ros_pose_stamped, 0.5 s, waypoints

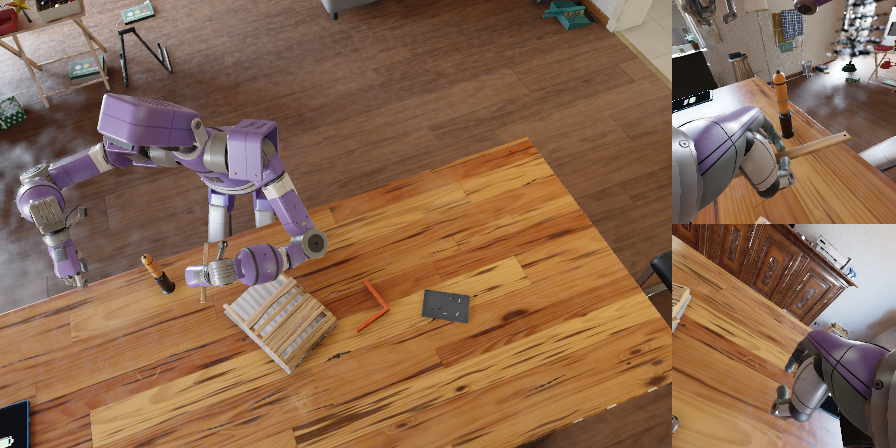R 482 -224 1082, 0 0 -100, 91 42 0, 13, tips 17 27 107, 17 67 108, 6 43 74, -10 40 66. L 344 40 912, -41 -11 -90, -26 97 1, 3, tips 18 -33 106, 18 -58 108, 7 -45 63, -10 -43 56. Base. Camera 1015 689 2397, -52 -15 -84, -18 98 -7
right_pose: {position: {x: 0.4821, y: -0.2237, z: 1.0823}, orientation: {x: -0.537, y: -0.843, z: 0.000, w: 0.000}}
right_gripper: {position: 0.0129}
right_thumb: {thumb_x: 0.0172, thumb_y: 0.0273, thumb_z: 0.1066}
right_index: {index_x: 0.0172, index_y: 0.0670, index_z: 0.1081}
right_middle: {middle_x: 0.0058, middle_y: 0.0434, middle_z: 0.0742}
right_ring: {ring_x: -0.0098, ring_y: 0.0399, ring_z: 0.0657}
left_pose: {position: {x: 0.3442, y: 0.0398, z: 0.9118}, orientation: {x: 0.129, y: -0.967, z: 0.025, w: 0.217}}
left_gripper: {position: 0.0030}
left_thumb: {thumb_x: 0.0178, thumb_y: -0.0334, thumb_z: 0.1063}
left_index: {index_x: 0.0183, index_y: -0.0580, index_z: 0.1079}
left_middle: {middle_x: 0.0065, middle_y: -0.0449, middle_z: 0.0627}
left_ring: {ring_x: -0.0100, ring_y: -0.0428, ring_z: 0.0558}
base: {forward: 0.0000, left: 0.0000, turn_left: 0.000}

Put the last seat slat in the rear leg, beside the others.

right_pose: {position: {x: 0.4823, y: -0.2237, z: 1.0824}, orientation: {x: -0.537, y: -0.843, z: 0.000, w: 0.000}}
right_gripper: {position: 0.0132}
right_thumb: {thumb_x: 0.0172, thumb_y: 0.0268, thumb_z: 0.1068}
right_index: {index_x: 0.0173, index_y: 0.0670, index_z: 0.1080}
right_middle: {middle_x: 0.0057, middle_y: 0.0436, middle_z: 0.0737}
right_ring: {ring_x: -0.0098, ring_y: 0.0401, ring_z: 0.0651}
left_pose: {position: {x: 0.3445, y: 0.0398, z: 0.9118}, orientation: {x: 0.129, y: -0.967, z: 0.026, w: 0.217}}
left_gripper: {position: 0.0003}
left_thumb: {thumb_x: 0.0186, thumb_y: -0.0394, thumb_z: 0.1030}
left_index: {index_x: 0.0196, index_y: -0.0500, index_z: 0.1035}
left_middle: {middle_x: 0.0065, middle_y: -0.0450, middle_z: 0.0626}
left_ring: {ring_x: -0.0099, ring_y: -0.0428, ring_z: 0.0557}
base: {forward: -0.0054, left: 0.0121, turn_left: 0.008}
